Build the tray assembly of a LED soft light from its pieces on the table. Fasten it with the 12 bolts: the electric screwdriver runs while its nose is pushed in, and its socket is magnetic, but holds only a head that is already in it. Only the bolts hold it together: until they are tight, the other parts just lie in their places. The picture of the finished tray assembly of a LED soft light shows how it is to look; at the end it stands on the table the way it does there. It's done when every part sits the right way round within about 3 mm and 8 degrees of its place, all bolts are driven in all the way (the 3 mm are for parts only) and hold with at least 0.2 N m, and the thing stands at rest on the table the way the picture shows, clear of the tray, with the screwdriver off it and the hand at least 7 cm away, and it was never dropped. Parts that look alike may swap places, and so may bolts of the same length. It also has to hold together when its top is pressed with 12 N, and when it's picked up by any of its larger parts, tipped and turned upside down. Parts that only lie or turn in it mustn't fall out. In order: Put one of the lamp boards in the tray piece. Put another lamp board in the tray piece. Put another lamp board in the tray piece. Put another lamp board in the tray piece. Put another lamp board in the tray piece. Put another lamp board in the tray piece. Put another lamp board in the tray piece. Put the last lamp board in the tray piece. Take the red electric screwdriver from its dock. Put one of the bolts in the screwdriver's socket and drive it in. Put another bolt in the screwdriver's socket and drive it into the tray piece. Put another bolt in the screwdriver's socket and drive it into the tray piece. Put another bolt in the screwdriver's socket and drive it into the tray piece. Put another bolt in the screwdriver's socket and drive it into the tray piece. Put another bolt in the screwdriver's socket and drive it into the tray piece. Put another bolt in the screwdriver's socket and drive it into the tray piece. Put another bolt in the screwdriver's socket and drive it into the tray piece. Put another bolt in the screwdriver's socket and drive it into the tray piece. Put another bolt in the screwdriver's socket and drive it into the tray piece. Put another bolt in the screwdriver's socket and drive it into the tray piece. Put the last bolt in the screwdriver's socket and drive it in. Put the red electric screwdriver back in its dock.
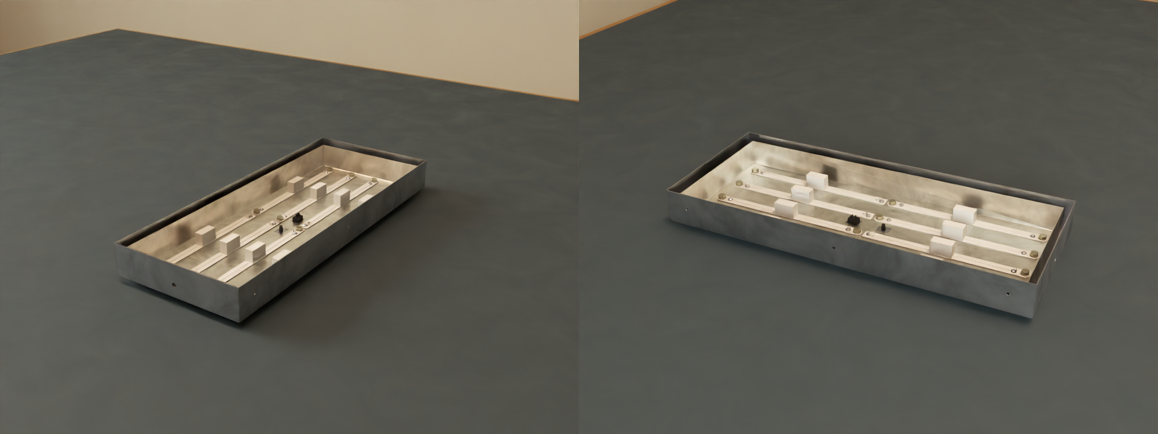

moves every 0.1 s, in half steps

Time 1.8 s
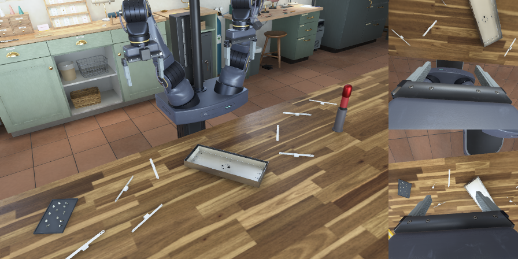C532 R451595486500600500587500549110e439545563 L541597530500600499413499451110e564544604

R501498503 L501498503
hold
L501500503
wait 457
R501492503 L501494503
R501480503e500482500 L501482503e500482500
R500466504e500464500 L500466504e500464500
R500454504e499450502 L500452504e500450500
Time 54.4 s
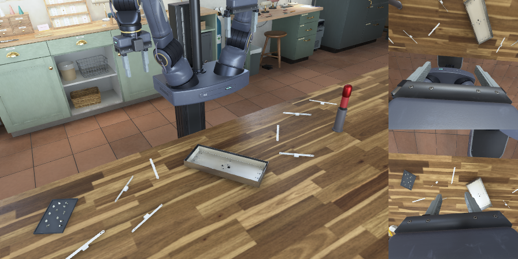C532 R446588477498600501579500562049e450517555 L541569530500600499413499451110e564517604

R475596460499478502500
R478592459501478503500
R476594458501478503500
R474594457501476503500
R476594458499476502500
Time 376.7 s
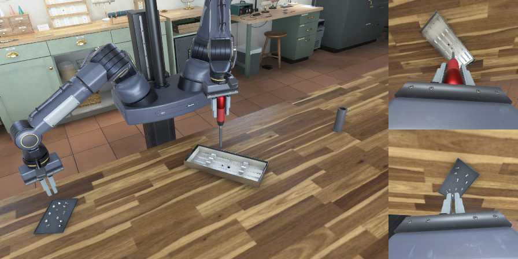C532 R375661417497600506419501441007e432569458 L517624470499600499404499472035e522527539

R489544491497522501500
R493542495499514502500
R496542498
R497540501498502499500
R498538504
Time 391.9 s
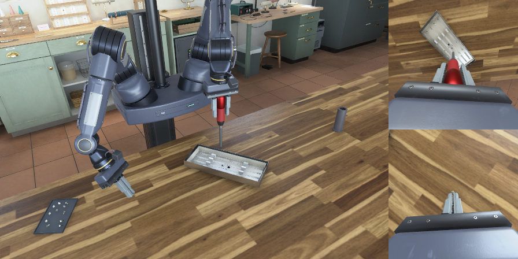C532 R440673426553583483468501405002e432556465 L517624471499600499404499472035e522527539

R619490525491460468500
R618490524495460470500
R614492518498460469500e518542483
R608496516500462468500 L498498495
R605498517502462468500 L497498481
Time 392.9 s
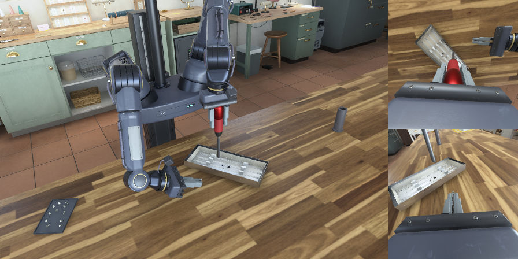C532 R496672436584542533536501407002e443583458 L514625455499600500404499470035e517538525

R562500512504480484500 L477506417
R534498507504490491500 L483508435500498500500
R513498505 L486510455
L490512477
R499498502498500499500 L495514491497500501500
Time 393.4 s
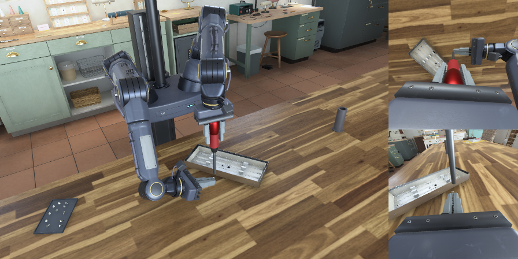C532 R507672438583532545548501412002e446592458 L509629436500600500405500469035e512552512

L500512500
R501498503 L501506503
hold
hold
hold
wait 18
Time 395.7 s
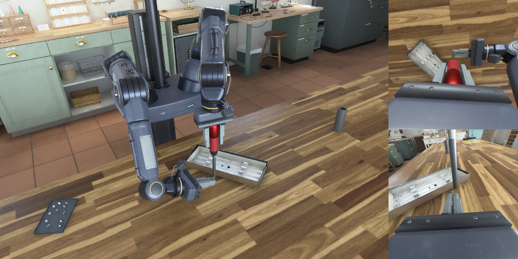C532 R507672438583532545548500412002e446592458 L509631436499600499405499469035e513553512

L500500506
L498504510
L498504510
L498504510
L499504508
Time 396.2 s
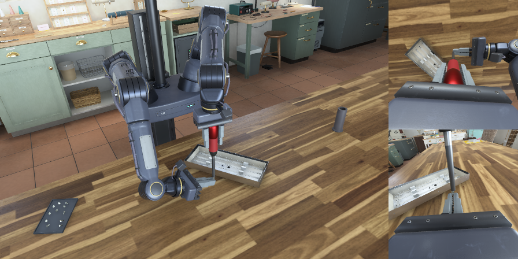C532 R507672438583532545548500412002e446592458 L508633437499600499405499468035e513552513

L498504506
L498502504
L498502504
L501500503500508500500
L501500503500520500500
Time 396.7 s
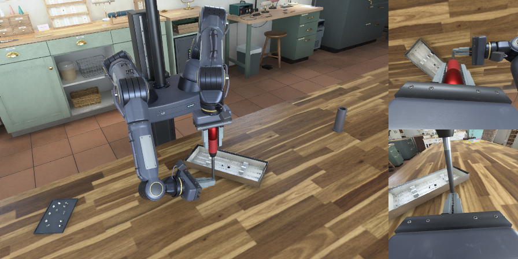C532 R507672438583532545548500412002e446592458 L508634437499600499404499473035e513552512

L501500503500540500500
L501498503500560500500
L500498504500578500500
L500500504500586500500
R499496502 L498498504500590500500
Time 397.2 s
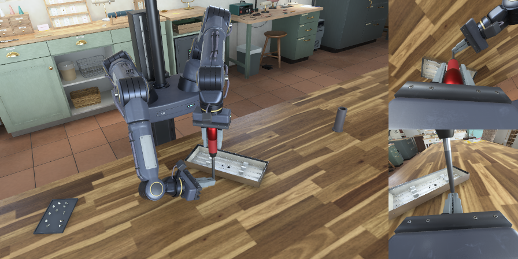C532 R507672438583532545548500412001e446592458 L508634437499600500407499537035e516553512

L497498503499594502500
L497498503499590502500
L498498504500586500500
L499498502499552502500
L501498503499504502500
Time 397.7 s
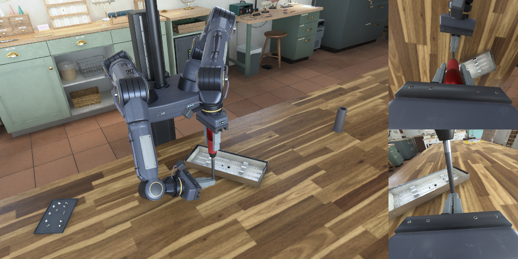C532 R507672438583532545548500412002e446592458 L508634437499600500448499586035e520554512

L501498503499464502500
L500496504500438500500
L500496504500422500500
L499496502500414500500
L501496503500410500500
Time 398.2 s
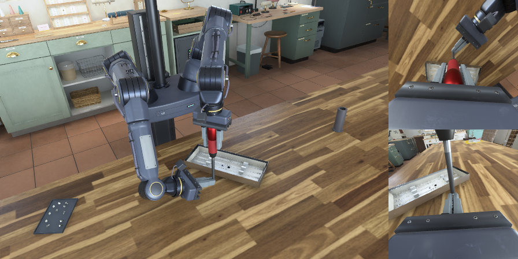C532 R507672438583532545548500412001e446592458 L508634437499600499407499536035e517553512

L501496503500412500500
L501496503500412500500
L501496503500410500500
L501496503500436500500
L501494503500472500500
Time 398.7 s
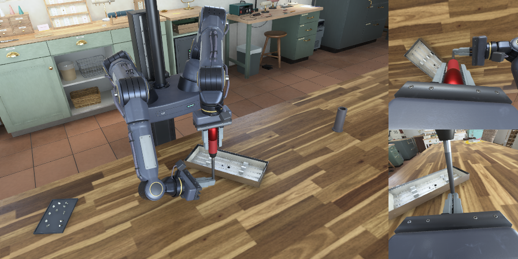C532 R507672438583532545548500412002e446592458 L508634437499600499404499471035e513552512

hold
hold
hold
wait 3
L501496503
L502498501
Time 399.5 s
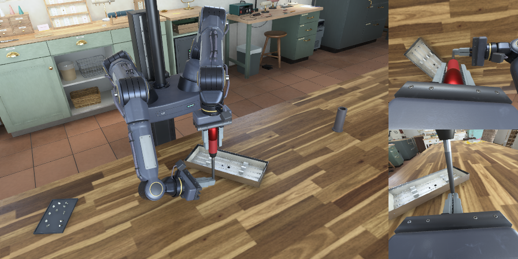C532 R507672438583532545548500412001e446592458 L508634437499600499405499469035e513552512

hold
hold
hold
hold
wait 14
R501498503500500500514 L498498504
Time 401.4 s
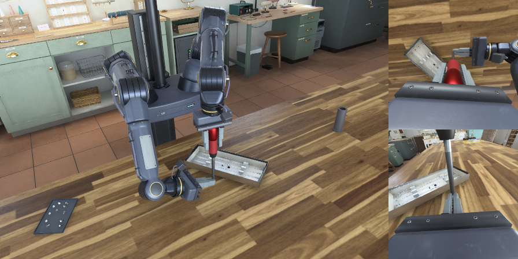C532 R507672438583532545548500412001e446592458 L508634437499600500405499469035e513553512

R501498503500500500509
L499498502498500499500
hold
hold
L502486505
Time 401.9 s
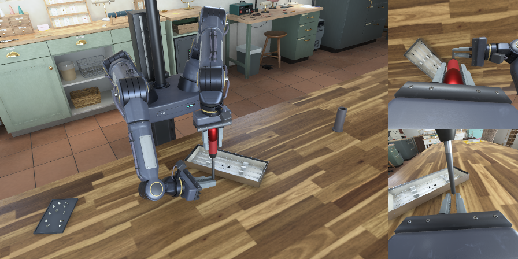C532 R507672438583532545548500412012e446592458 L508635437500600499405499469035e512553512

L501472507
L510472523
R498498504 L518488546
R487498501498498504500e506500502 L530502570
R471498497494496509503 L536510586
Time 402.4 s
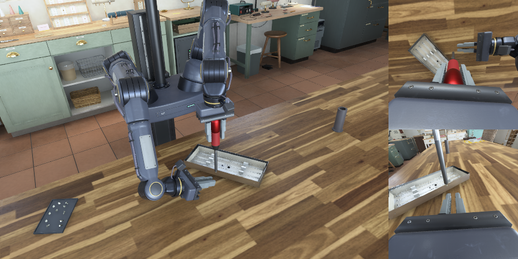C532 R506672438583533545548500412010e446591458 L512632446500600498405499469035e516544519

R445498493490492513500 L541512590
R418500488487488521500 L540512587
R398500486486484524497 L540512583
R392496484483484526500 L540510577
R394498485481484525500e493468501 L529510557
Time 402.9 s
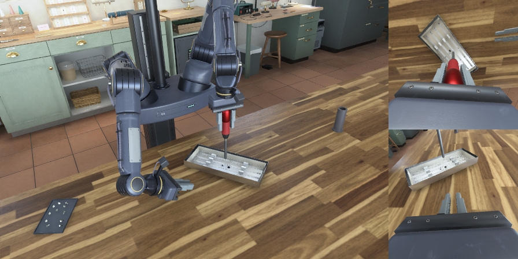C532 R484672434570553549557500418008e442583457 L522636468500600498405499469035e523533533

R394500485481484527500 L518516535
R393500482481482527500 L509512515
R386500482479484524500
R385500481478484523500e488480504 L499496502
R386502484478484523500
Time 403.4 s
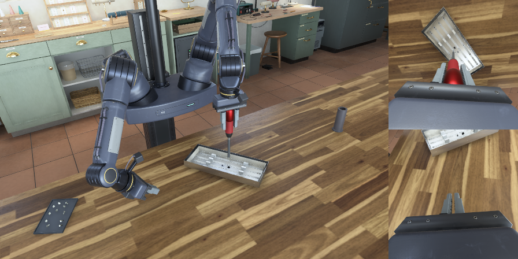C532 R454672428548575545569499427006e439575458 L525638472500600499405499469035e525531534

R388504485477482525500
R394504485476482523500
R388504485476482523500e490484503
R384500483474484522500
R386498482475484520500
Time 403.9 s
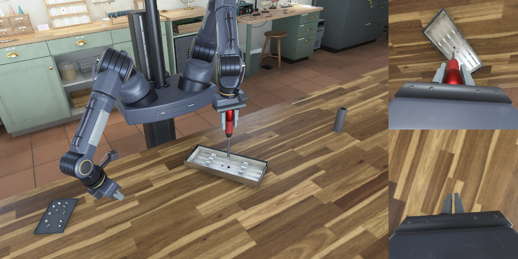C532 R424674423525592532580499439006e435570459 L525638472500600499405499469035e525531534

R388498483475484520500e482486501
R386500484473484519500
R387502486471484518500
R384500487472484517500e466488499
R387498486472484515500
